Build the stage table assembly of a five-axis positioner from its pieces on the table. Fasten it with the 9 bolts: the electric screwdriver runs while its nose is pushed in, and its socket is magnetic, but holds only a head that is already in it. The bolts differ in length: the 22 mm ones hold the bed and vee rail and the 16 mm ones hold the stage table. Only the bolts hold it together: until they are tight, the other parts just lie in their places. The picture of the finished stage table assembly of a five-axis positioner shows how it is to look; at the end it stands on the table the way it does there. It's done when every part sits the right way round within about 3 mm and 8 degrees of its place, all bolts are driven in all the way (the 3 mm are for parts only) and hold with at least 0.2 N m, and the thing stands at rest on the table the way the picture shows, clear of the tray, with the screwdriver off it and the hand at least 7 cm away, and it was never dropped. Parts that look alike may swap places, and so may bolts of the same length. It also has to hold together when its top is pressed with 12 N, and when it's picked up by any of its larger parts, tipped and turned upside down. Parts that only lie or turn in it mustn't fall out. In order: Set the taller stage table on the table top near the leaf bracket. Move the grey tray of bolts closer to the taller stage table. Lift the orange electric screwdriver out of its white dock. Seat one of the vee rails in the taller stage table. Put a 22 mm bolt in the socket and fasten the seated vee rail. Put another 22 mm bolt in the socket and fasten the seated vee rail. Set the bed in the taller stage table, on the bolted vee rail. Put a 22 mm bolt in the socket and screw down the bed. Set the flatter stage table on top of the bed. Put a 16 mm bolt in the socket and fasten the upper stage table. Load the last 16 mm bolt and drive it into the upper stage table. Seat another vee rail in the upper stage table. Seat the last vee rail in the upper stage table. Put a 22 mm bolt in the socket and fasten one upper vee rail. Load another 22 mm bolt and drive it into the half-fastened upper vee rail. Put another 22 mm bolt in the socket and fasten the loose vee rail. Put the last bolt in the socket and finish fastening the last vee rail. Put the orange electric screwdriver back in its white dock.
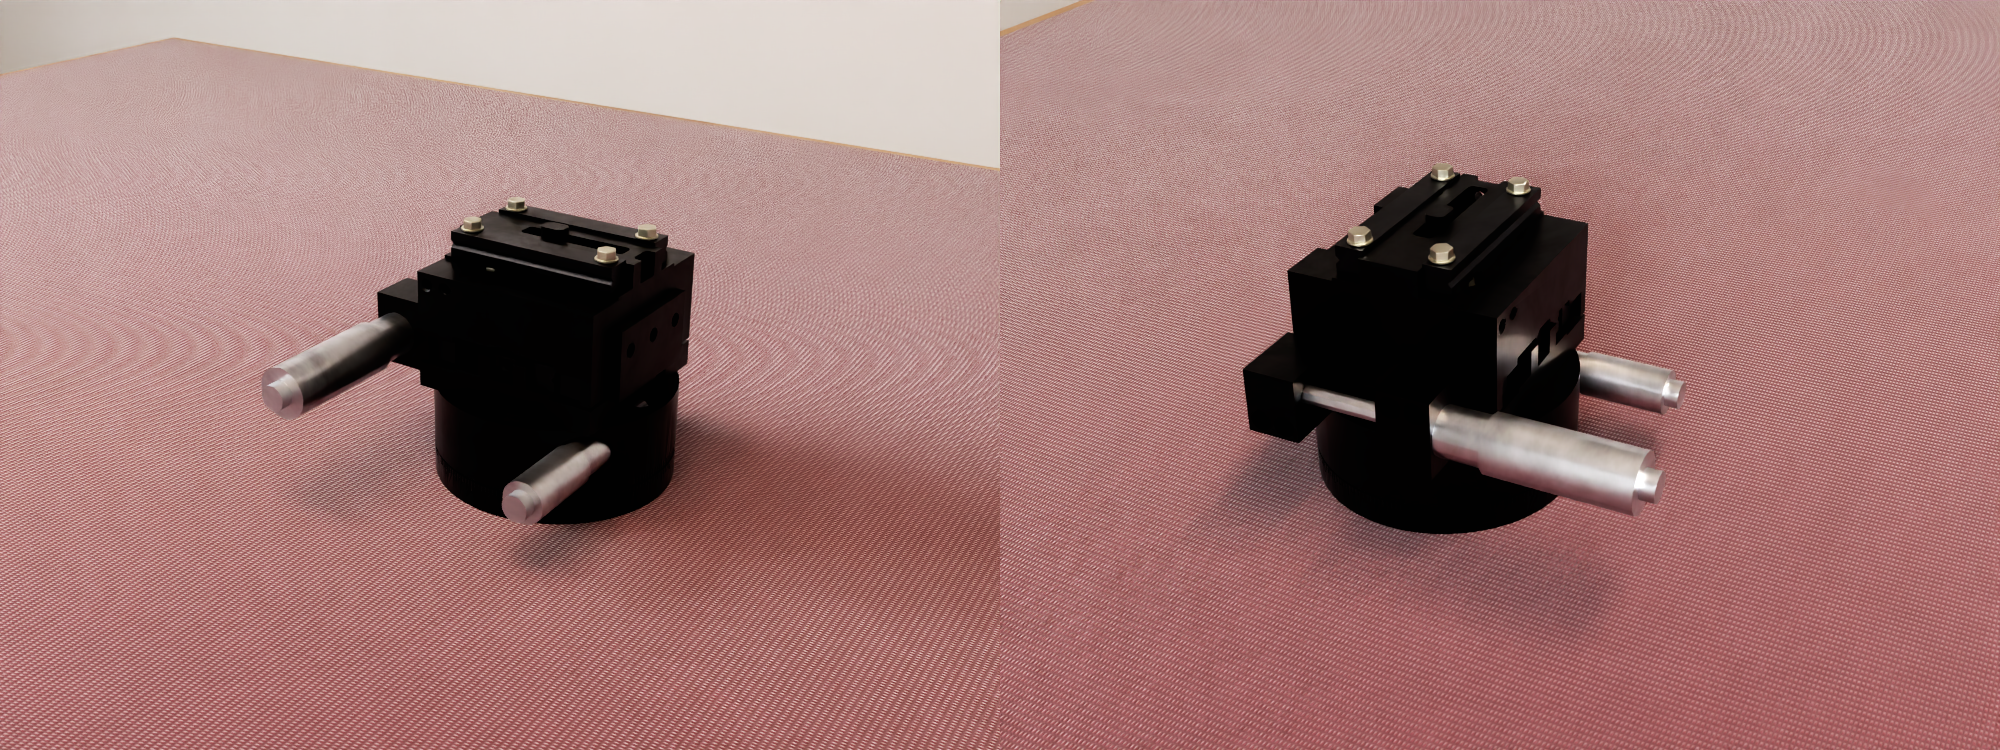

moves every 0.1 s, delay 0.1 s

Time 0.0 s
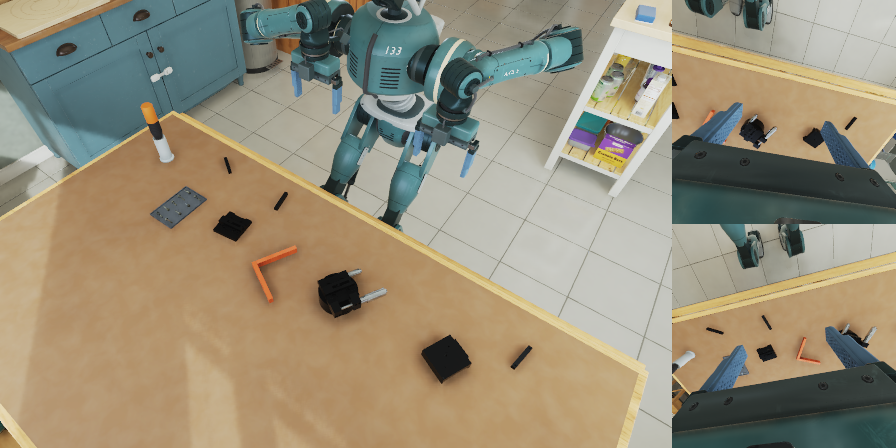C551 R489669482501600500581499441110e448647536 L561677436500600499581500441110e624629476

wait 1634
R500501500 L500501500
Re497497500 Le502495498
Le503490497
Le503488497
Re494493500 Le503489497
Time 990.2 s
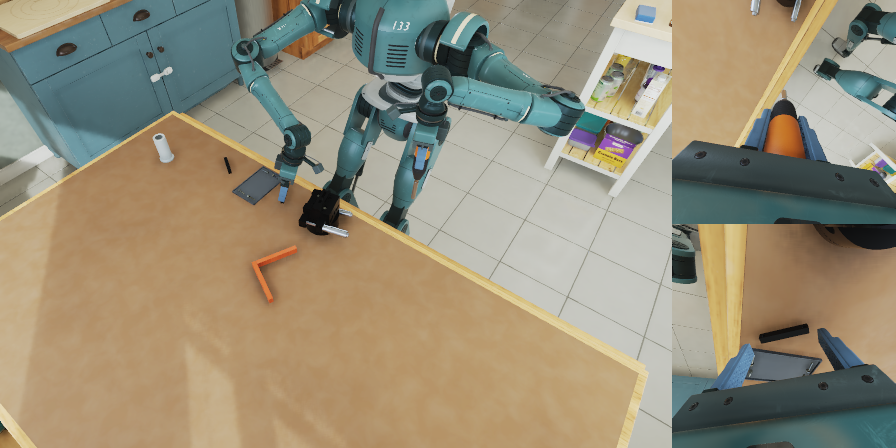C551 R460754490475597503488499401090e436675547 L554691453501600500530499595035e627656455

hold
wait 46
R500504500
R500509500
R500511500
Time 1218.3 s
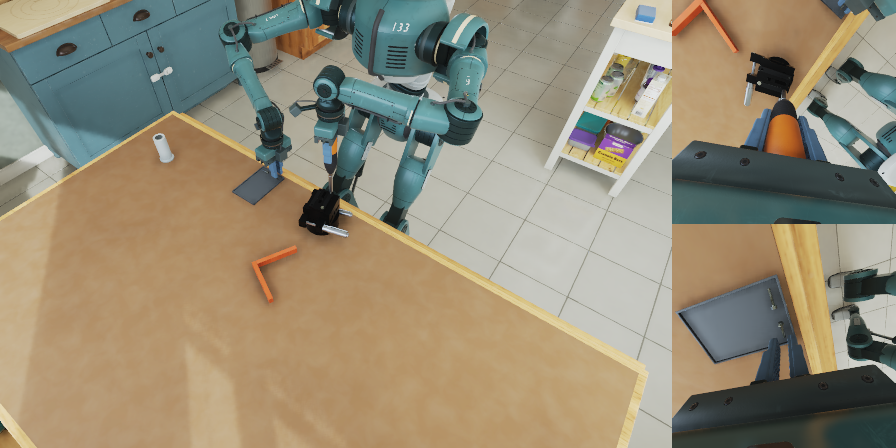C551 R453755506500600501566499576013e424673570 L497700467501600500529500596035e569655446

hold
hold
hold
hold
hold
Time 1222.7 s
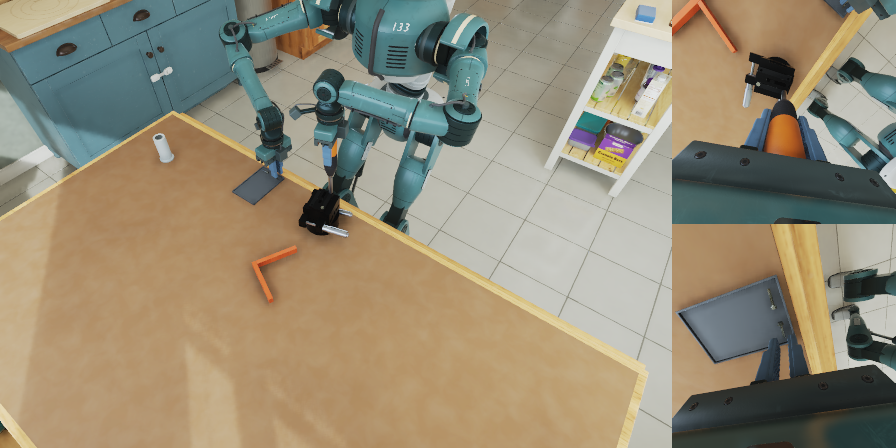C551 R453755506500600501566499576013e424673570 L497702468502600500529500596035e569656446

L500506500
hold
hold
hold
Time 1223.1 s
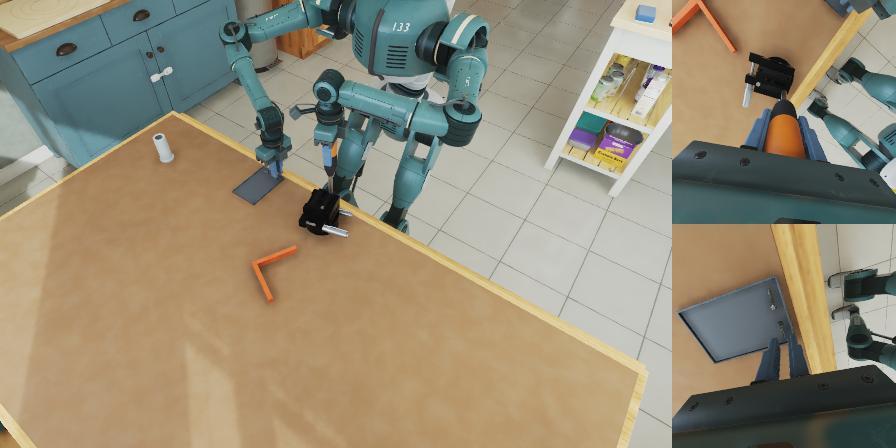C551 R453755506500600501566499576013e424673570 L497702468502600499529500596035e569656446

hold
hold
hold
hold
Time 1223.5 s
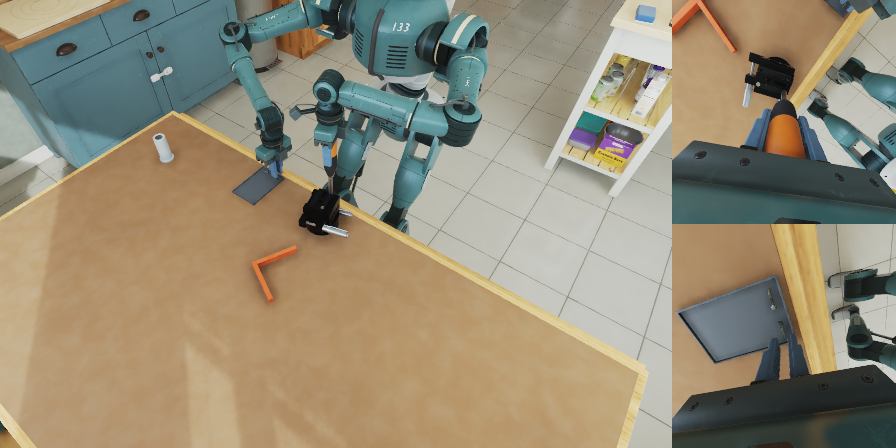C551 R453755506500600501566499576013e424673570 L497702468502600499529500596035e569657446

L500505499
hold
L501506500
hold
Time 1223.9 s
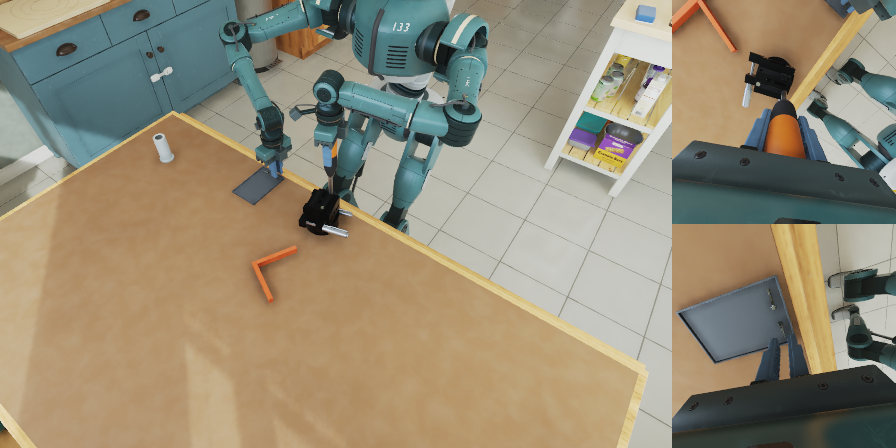C551 R453755506500600501566499576013e424673570 L497702468502600500528500596035e569657446

hold
L500506499
hold
hold
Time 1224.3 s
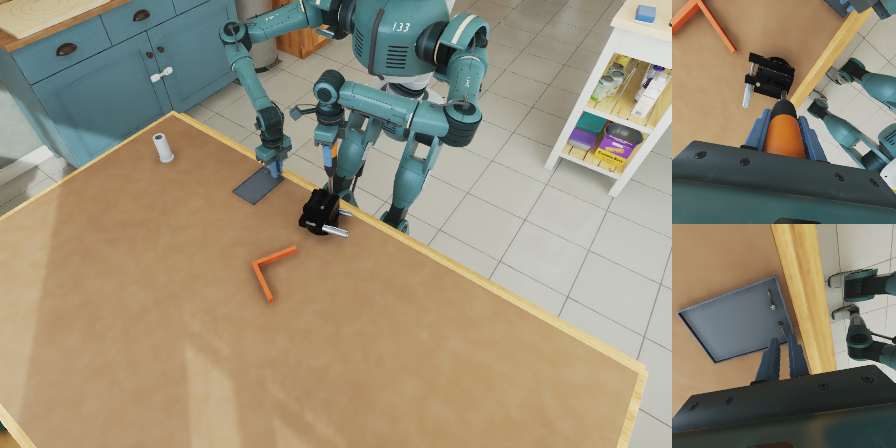C551 R453755506500600501566499576013e424673570 L497702468501600500529500596035e569657446

hold
hold
Le499523501
hold
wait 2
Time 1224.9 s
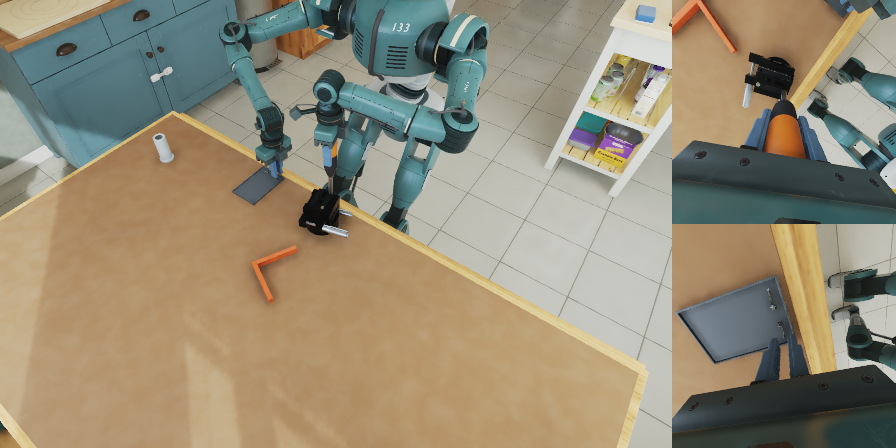C551 R453755506500600501565499576013e424673570 L497702468501600499529500596035e568662447

hold
hold
hold
hold
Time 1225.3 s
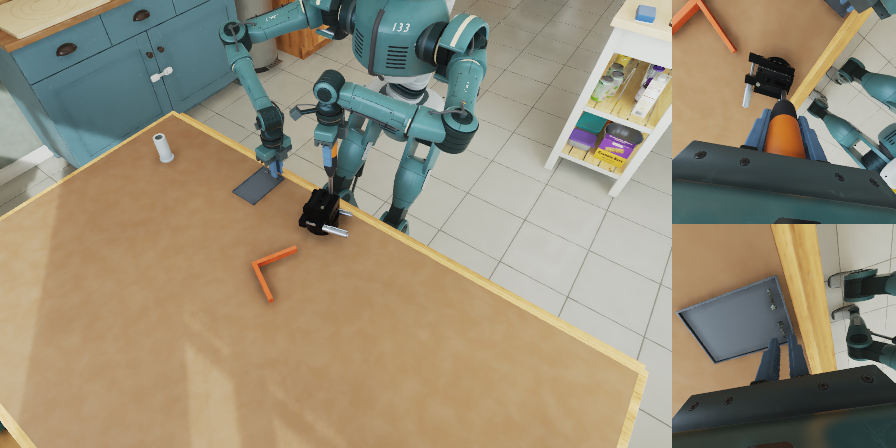C551 R453755506500600501566499576013e424673570 L497702468501600500529500596035e568662447

hold
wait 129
R498502501 L500502500
R496504504500499500500 L500495500
R494506505 L500490500
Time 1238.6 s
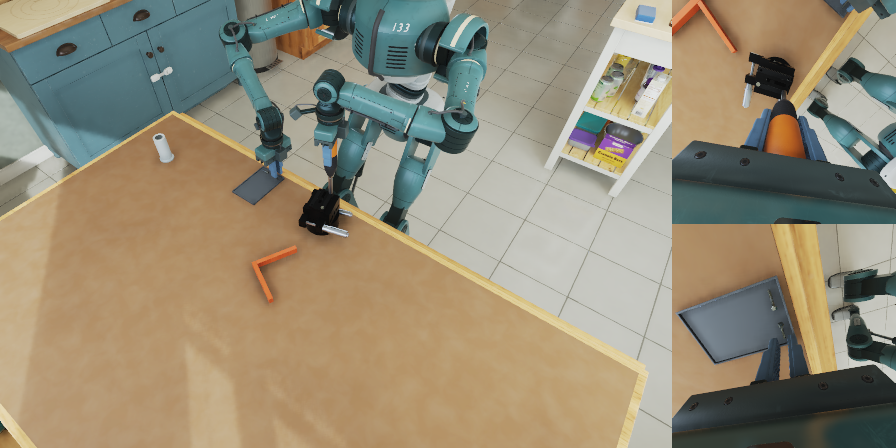C551 R452755506500600501565499576013e423673570 L497702468501600500529500596035e568662447

R495507505500499500500 L500488500e501490499
R496506504 L500486500
R498505502 L500489500e501487500
R500504500e501498499 L500492500
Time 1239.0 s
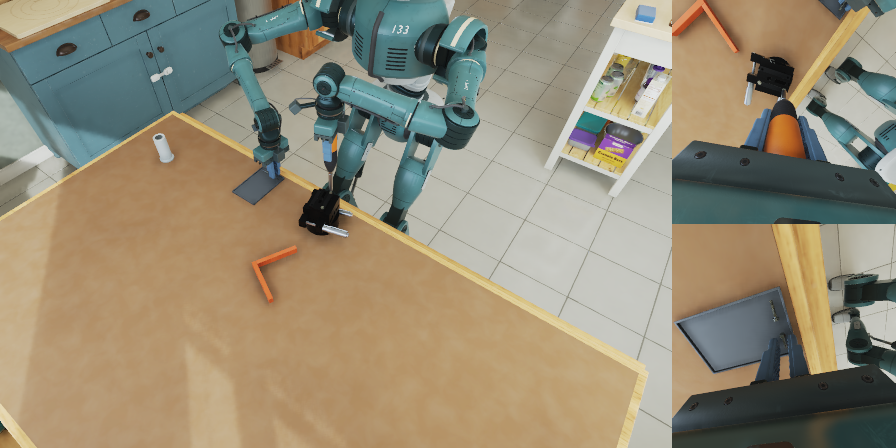C551 R450758508500600501564499576013e423675573 L497697468501600500529500596035e568657447

R501504500 L501495500
hold
hold
R499500500500500500495
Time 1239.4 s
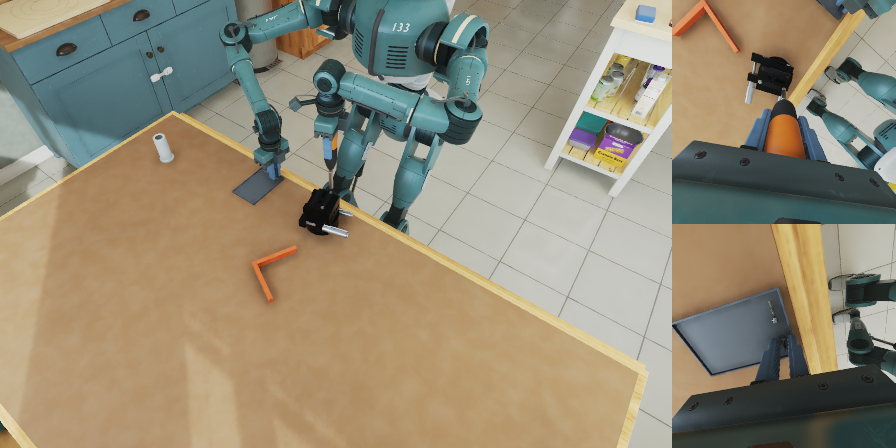C551 R450759508500600501564499576013e423674572 L497696468501600500529500596035e568655446

hold
hold
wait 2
R499500499
R499500497
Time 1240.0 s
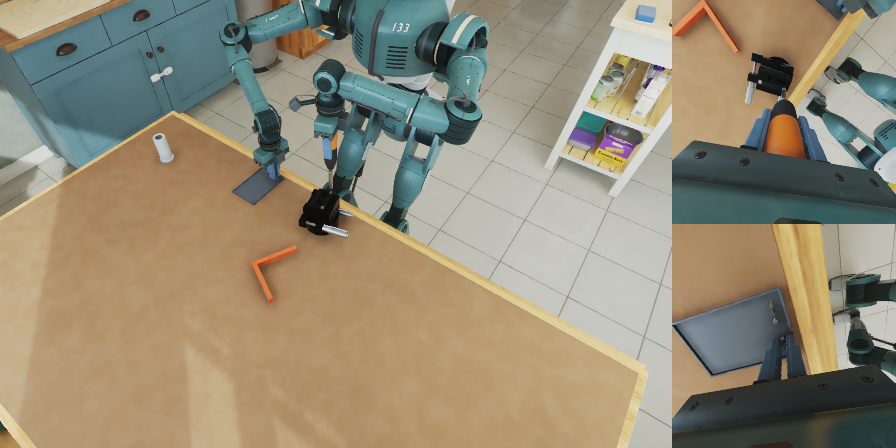C551 R450759508500600501564499576009e423674572 L497696468501600500529500596035e568655446

R499500497
R500500498500499500503
hold
R500500500
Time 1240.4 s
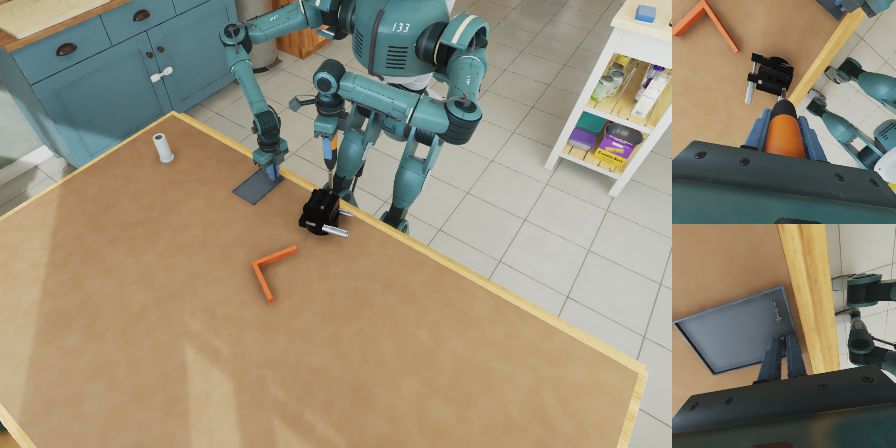C551 R450759507500600501564499577012e424674571 L497696468501600500529500596035e568655446

R501500499501500501500
R502500498502500503500
R503500498502500503500
R502500499502501502500
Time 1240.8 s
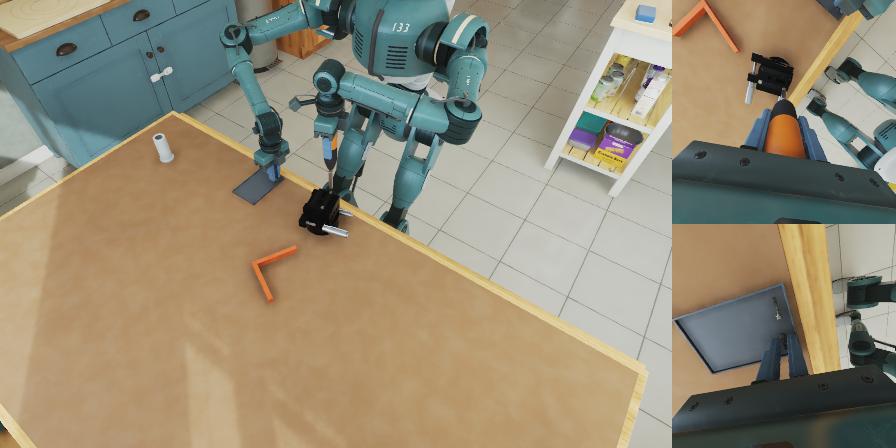C551 R450759506497600503564499577012e424674569 L497696468501600500529500596035e568655446

R501500500502501502500
R501500499
R501500499
hold
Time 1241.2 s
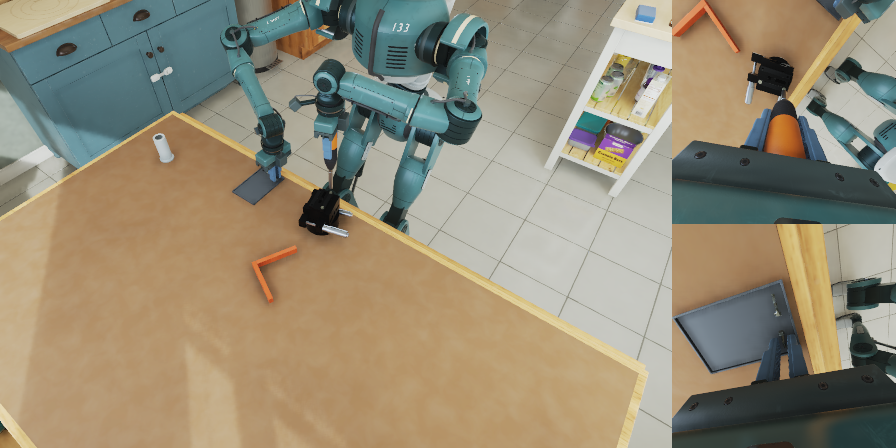C551 R451759506495600505564499576012e425674567 L497696468501600500529500596035e568655446

R500500500500499500497
hold
hold
hold
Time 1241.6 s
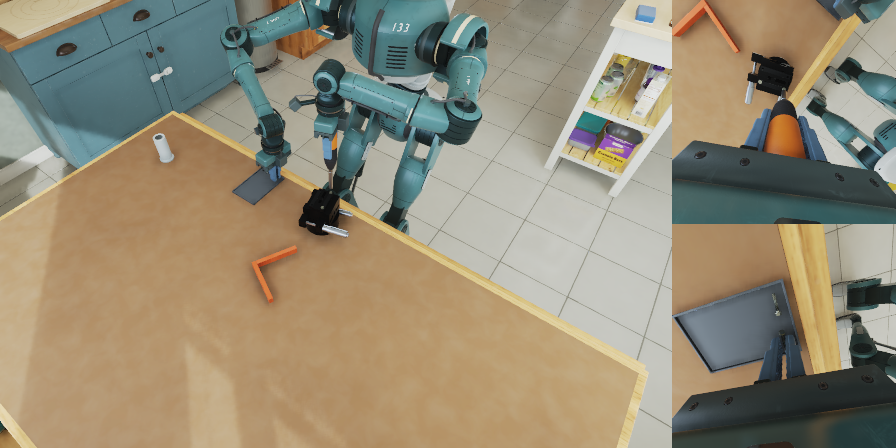C551 R451759506495600505564499577007e425674567 L497696468501600500529500596035e568655446

hold
R500502501
R500503501
R499503501
R500502501
R500502501
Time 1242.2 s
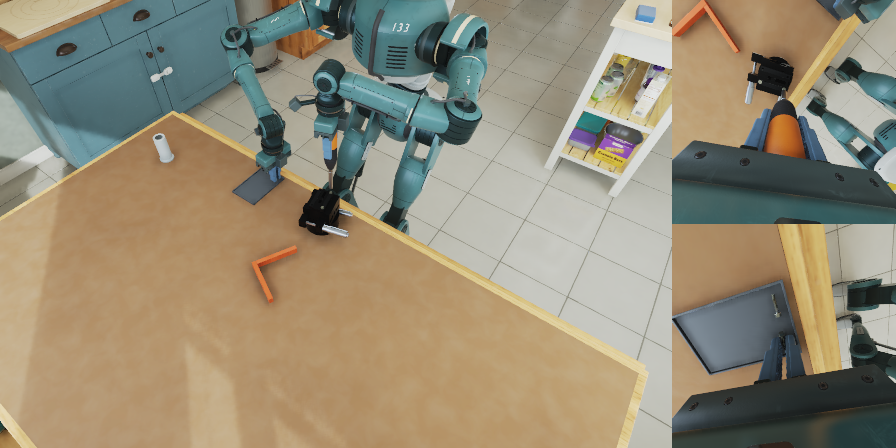C551 R451760506495600505564499577007e425675567 L497696468501600500529500596035e568655446

hold
R500501500500500500493
hold
hold
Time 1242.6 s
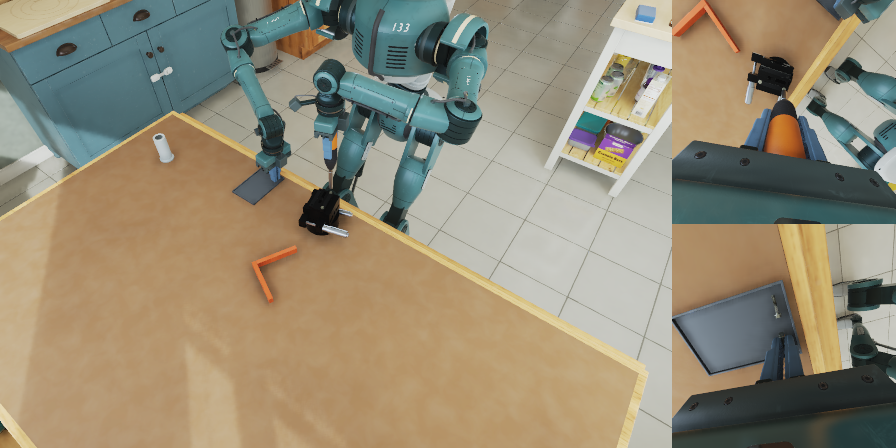C551 R451760506495600505564499577003e425675567 L497696468501600500529500596035e568655446

hold
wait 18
R500500500 L498498501
R500492500 L491495504
R500484500499499500500 L481492508
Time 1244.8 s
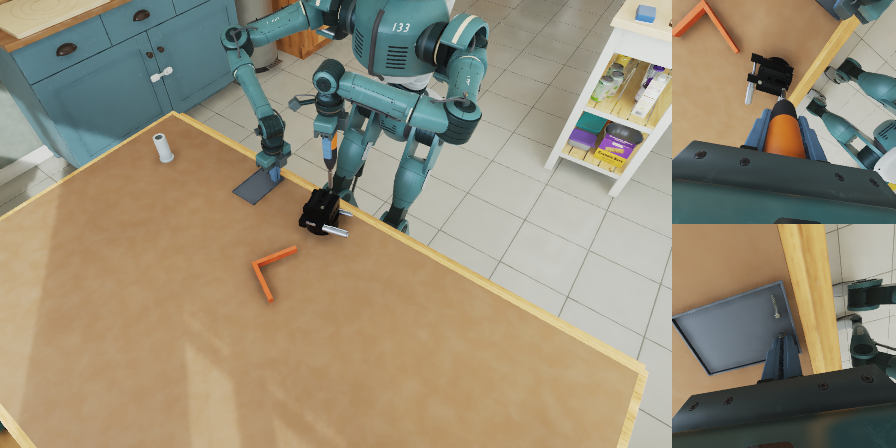C551 R451760506495600505564499577003e425675567 L496696468501600500529500596035e568655447

R500479498495490498500 L470488514
R501479495491480495500 L462485518
R502483493488472493500 L458484520
R503488493485468492500 L457484519
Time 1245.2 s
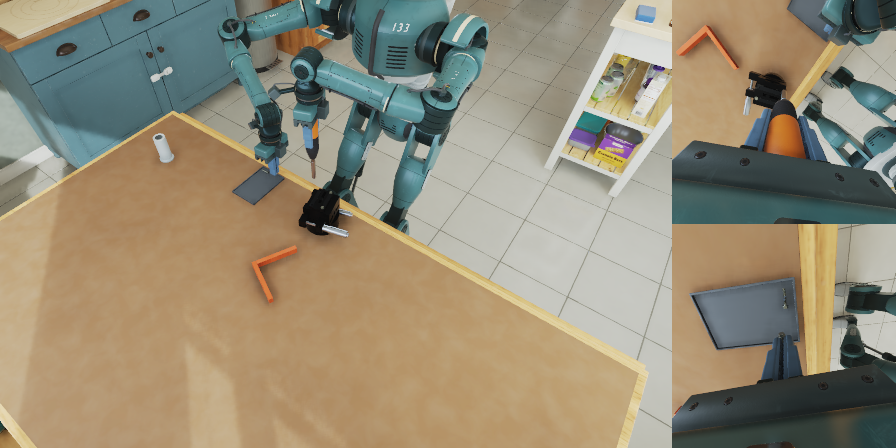C551 R451751504502600493541506591003e422671574 L480690475502600500529499596035e551650454

R503490493483467493500e495495526 L461487517
R503490493482466495500 L467490515
R503490492481467496500 L477494510
R503490492480467498500 L485498506
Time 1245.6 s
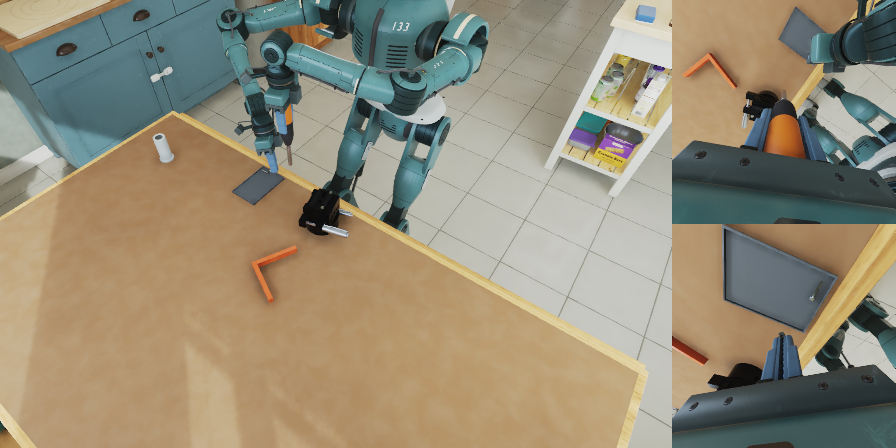C551 R453746501520594472495529595003e420670585 L466686481502600500529499596035e537647463

R503489492477468500500 L493502503500500501500
R503489493476469501500 L498504501
R503490493475471502500 L500503500
R502490492474472504500 L501501500
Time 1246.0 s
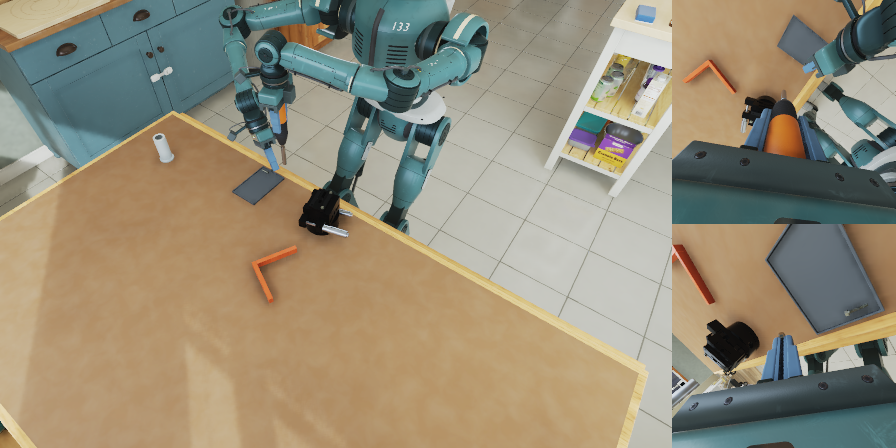C551 R454742498534583456459555573003e420671592 L464687482501600500529500596035e536647464

R502490492472474506500 L501500500
R503490492470475507500
R503491493469477508500
R503491493469479509500 L500499500
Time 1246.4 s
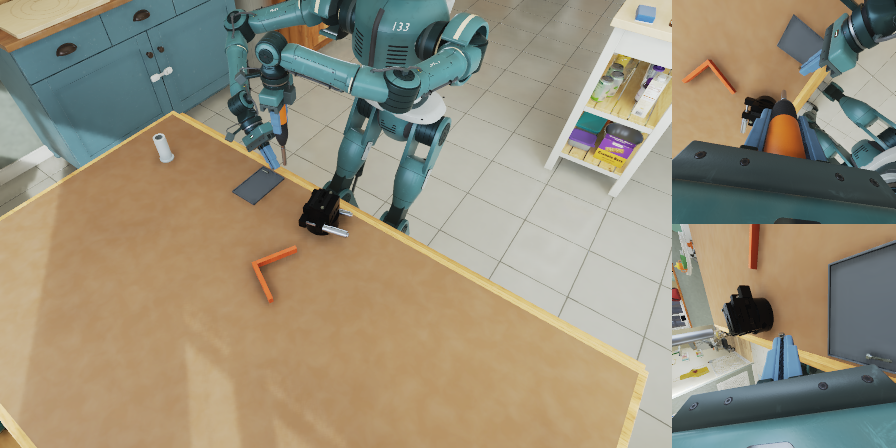C551 R456737495549564440434572524003e422677598 L464688482501600500529500596035e536647464

R503490492468481511500
R503490492466482512500
R503490492466485512500
R504490492465487512500 L500499500
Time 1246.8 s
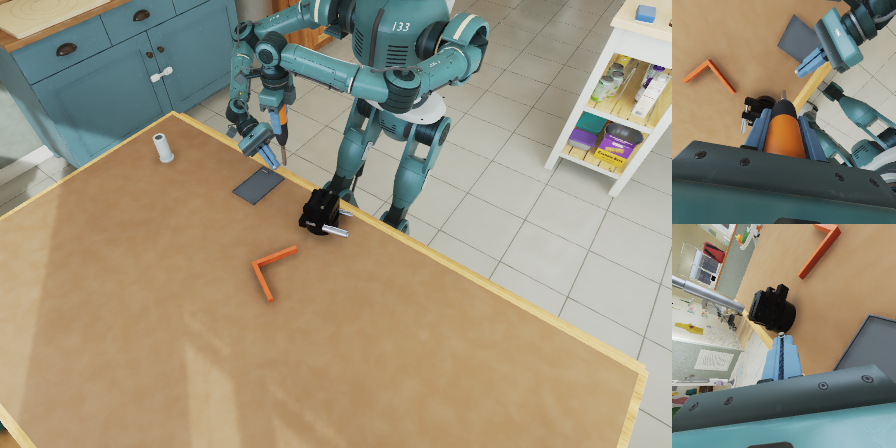C551 R457733492559540430425559471003e427688602 L464688482501600500529500596035e536648464

R504490492465489513500
R503490492465491513500
R504491491469493512500
R506493491474495510500
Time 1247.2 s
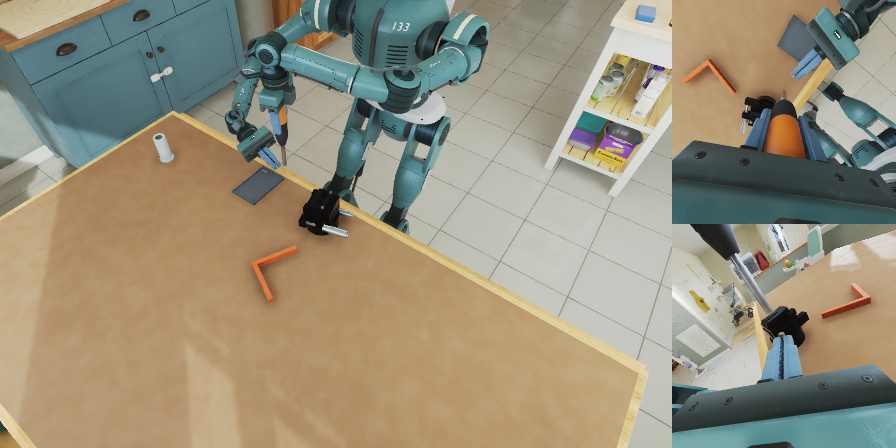C551 R458729488565513425424521438003e434702601 L464688482501600500529500596035e536648464

R508494490483497506500
R509495490491498503500
R507496491
R506498494499500501500
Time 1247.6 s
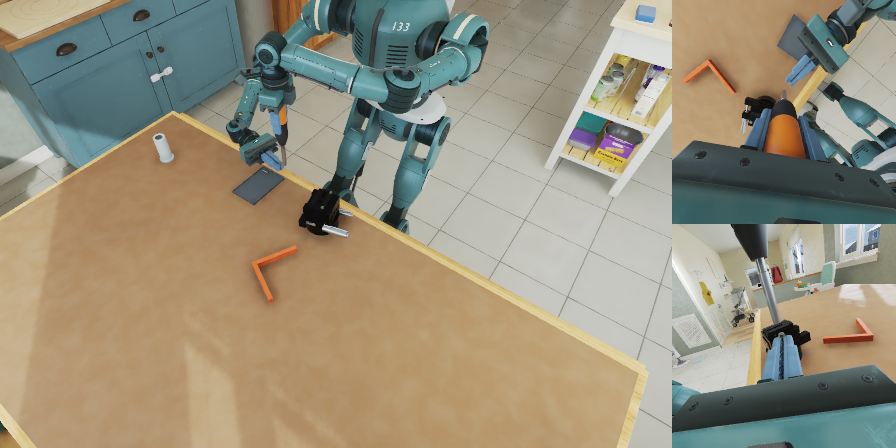C551 R461726484568502426426500432003e440709596 L464688482501600500529500596035e536648464

R504499496
R503500498
hold
hold
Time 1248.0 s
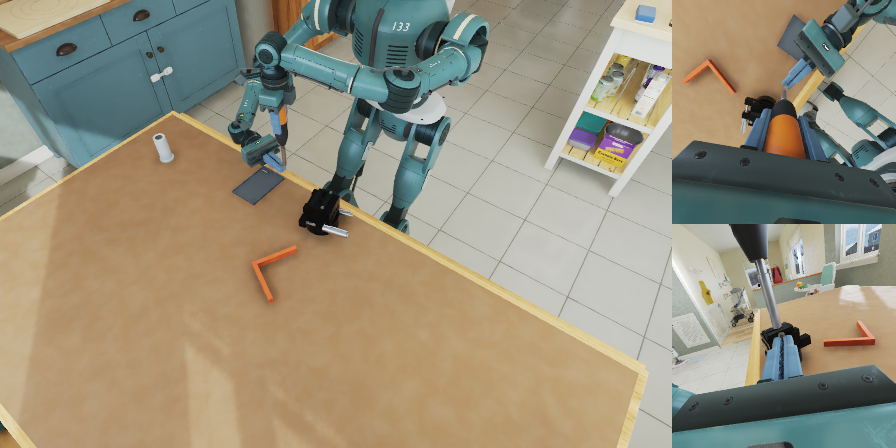C551 R463726483567502426426500433003e440710595 L464688482501600500529500596035e536648464

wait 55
L498499501
L495499502
L494499503
L495500503
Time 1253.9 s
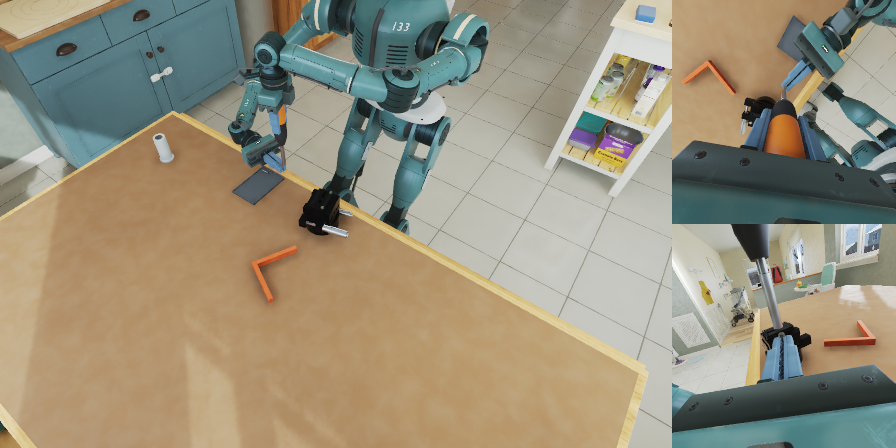C551 R463726483567502426426500433003e440710595 L463688483501600500529500596035e535647466

R500499500 L498501502
L500501501
L500501501
L500501500
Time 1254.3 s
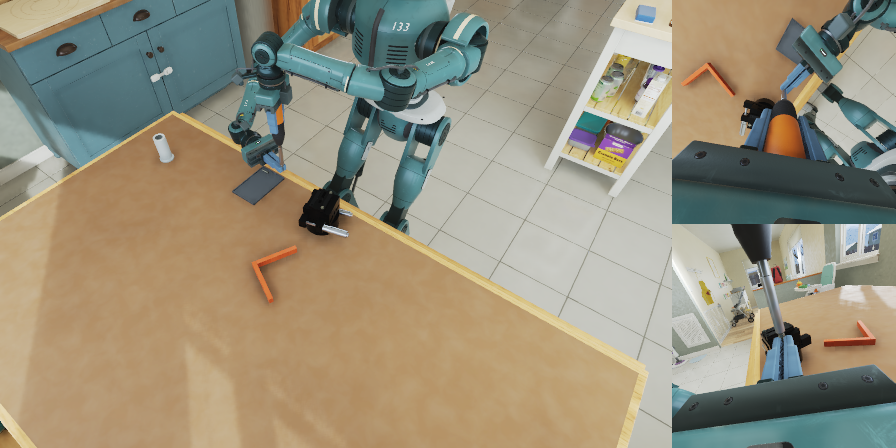C551 R463726483567502426426500433003e440710595 L462688483501600500529500596035e534648466

L500501500
L500501500500499500500
L500501500500487500500
L500501500500471500500
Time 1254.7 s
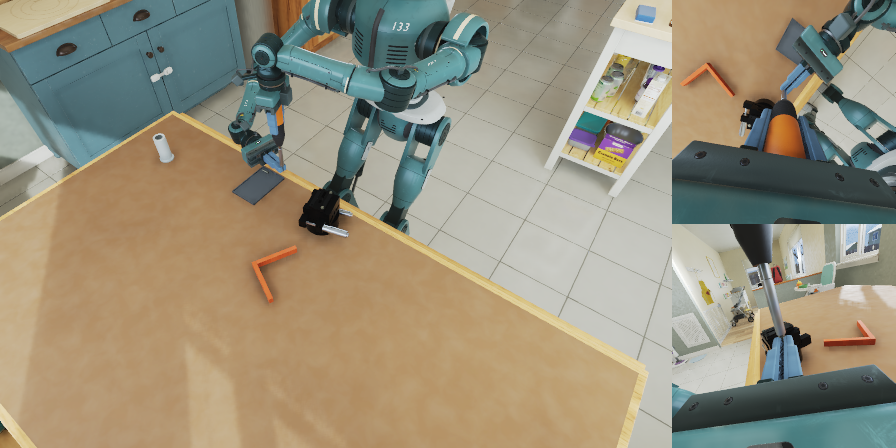C551 R463726483567502426426500433003e440710595 L462689483501600500526500597035e534648466

L501500500500463500500
L501500501500461500500
L500500501500461500500
L499499501500461500500
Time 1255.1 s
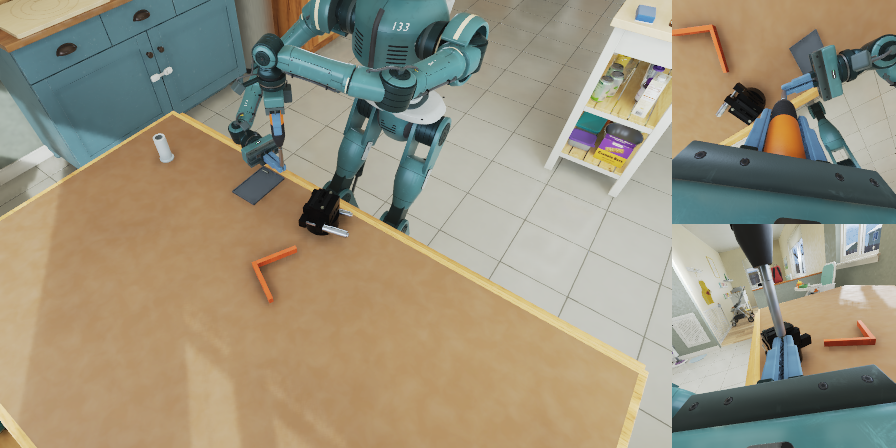C551 R463726483567502426426500433003e440710595 L462690483501600500479500598035e534648466

L499498500500461500500
L500498500500461500500
L500499499500461500500
L501499499500462500500
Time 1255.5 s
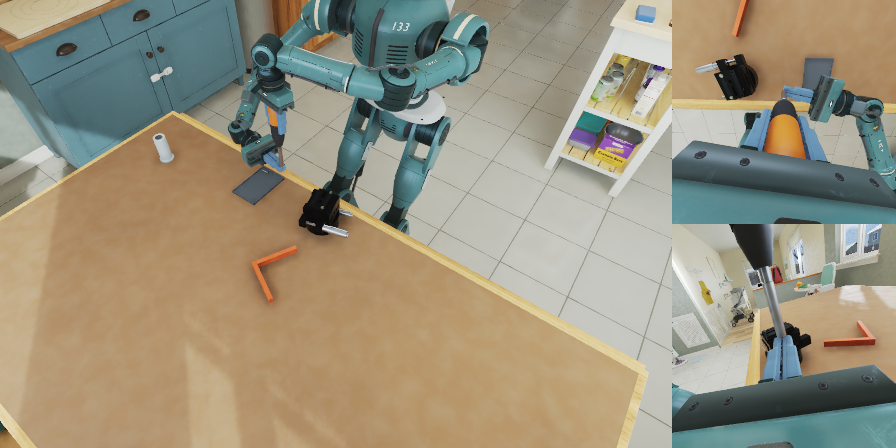C551 R463726483567502426426500433000e440710595 L461690483500600501428500569035e534648466

L501500500500477500500
L501501500500496500500
L500501500500504500500
hold
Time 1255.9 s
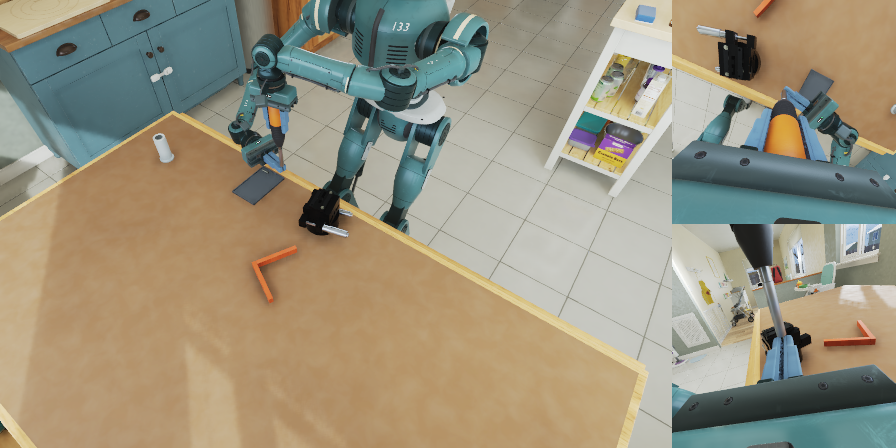C551 R463726483567502426426500433003e440710595 L462690483500600501409499542035e534647466

hold
hold
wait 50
R500500500499500500515
R500500500499500500510
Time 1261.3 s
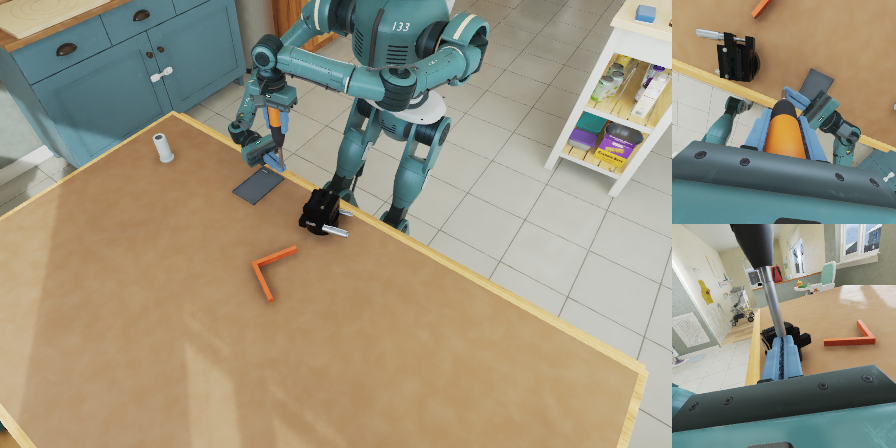C551 R463726483567502426426500433003e440710595 L462690483500600501410499544035e534648466

hold
hold
hold
hold
R499500502
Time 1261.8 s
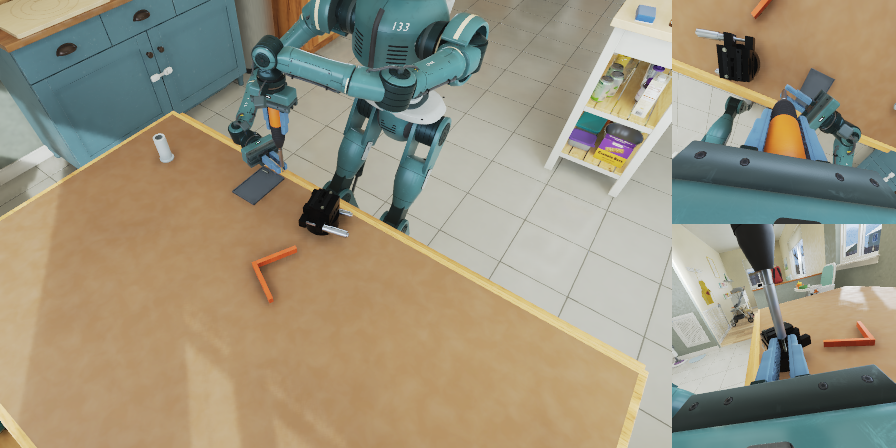C551 R463726483567502426426499433013e440710595 L462690483500600501410499544035e534648466

R494500507
R487501514502499501500
R481505522506499506500
R479509526511499513500e479472522 L501498500500501500500
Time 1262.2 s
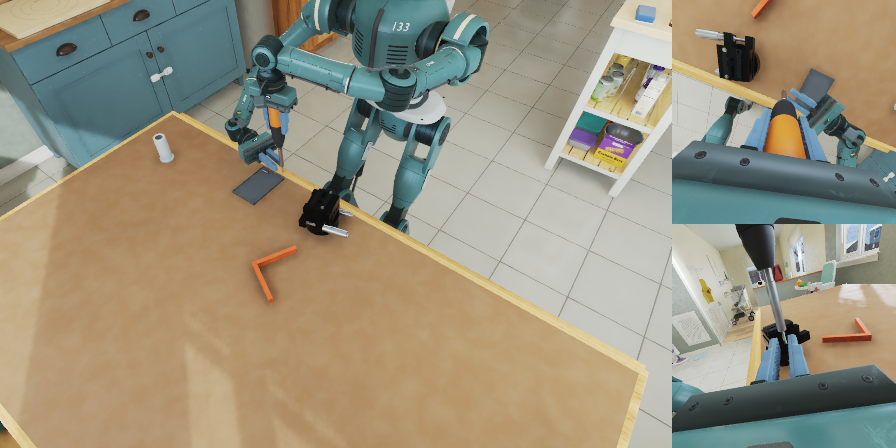C551 R459727487568505427427500432013e439709597 L462690483500600501410499544035e534648466

R482515525518499521500 L504497498500505500500
R486519523523498526500 L508496496500512500500
R488521523525498528500 L514497493500521500500
R487522524526498528500 L520500491500528500500
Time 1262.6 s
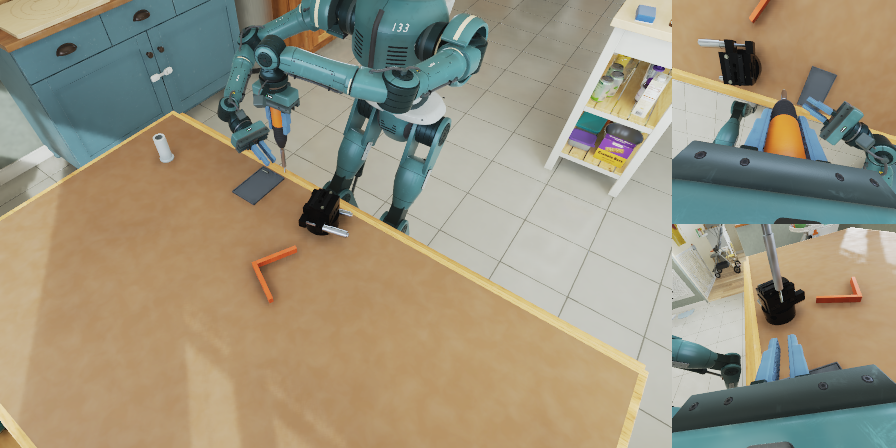C551 R452734498561546435429495430013e429694605 L464689482500600501417500555035e536648465

R487522523526497527500 L523501489500533500500
R487523522526497527500 L525501489500536500500
R487523521526497527500 L525500489500537500500
R487521520525497526500 L525500488500537500500
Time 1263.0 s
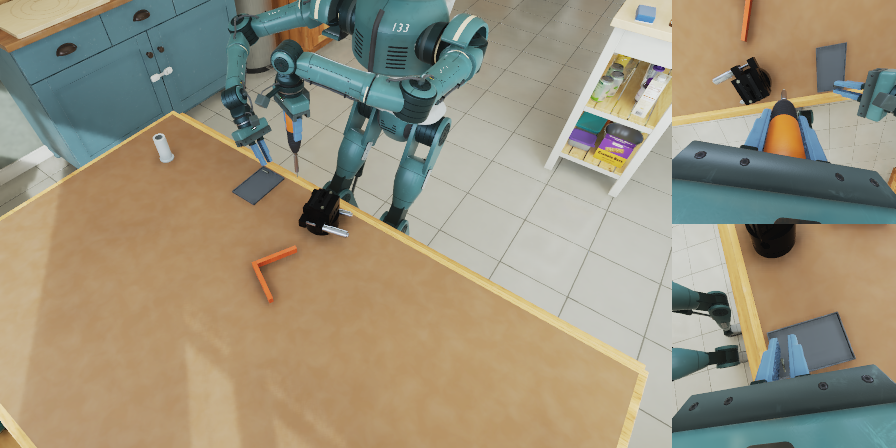C551 R446744508535586463434495425013e424682602 L474690477500600501454500589035e545649458

R488518518522497522500 L525500488500536499500
R490515515518497518500 L525501489500535499500
R493512511513498513500 L521501491500530500500
R496509507509499508500 L517502493500524500500e517499492
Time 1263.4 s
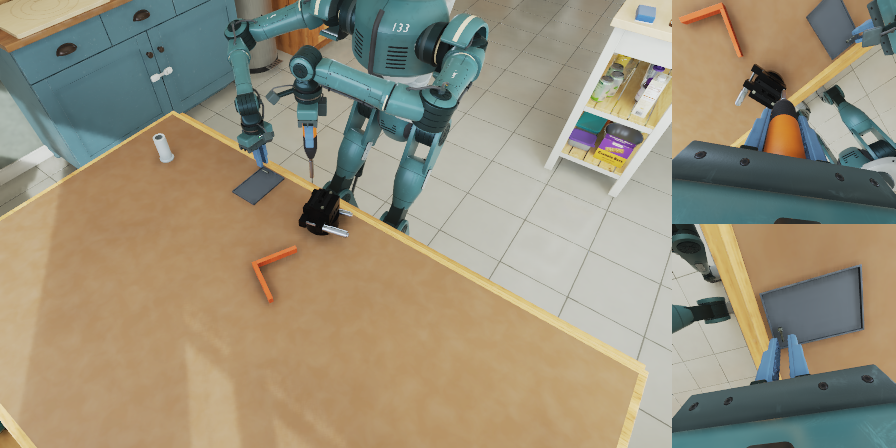C551 R441752515505600494439499421013e423682590 L486691472501600500511500599035e557651450

R498507503505499505500e501502492 L512502495500517499500e513494495
R500507502 L507503496500511499500
R501505501 L503504498
R500501500 L501503499500502500500
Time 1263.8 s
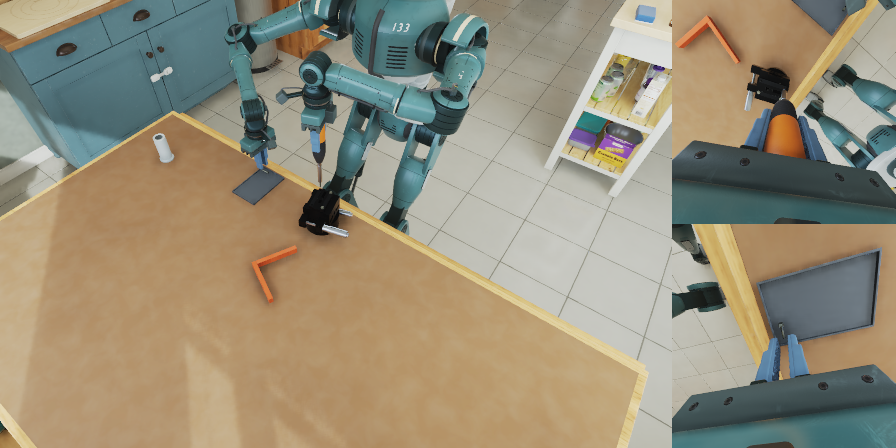C551 R440755516501600499440499420013e423683588 L490693470502600500528500596035e561650449

R500501500 L501504500
L500502500
hold
hold
